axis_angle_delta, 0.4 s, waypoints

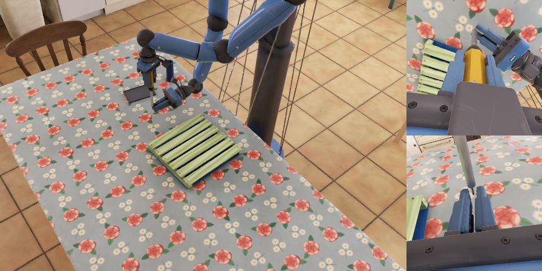R 473 -147 89, 98 -8 -17, -8 -100 0, 10. L 485 -149 250, 0 0 -100, -96 -29 0, 29. Base. Camera 1132 1090 1414, -41 -54 -74, -81 59 2

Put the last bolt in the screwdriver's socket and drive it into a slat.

right position: -1.3 -0.3 1.6; rotation: -0.07 0.47 -0.88 0.5; gripper: 5.0
left position: -1.0 1.8 -0.2; rotation: 0.02 0.93 0.37 0.4; gripper: 0.0
base: 0.0 0.0 0.0
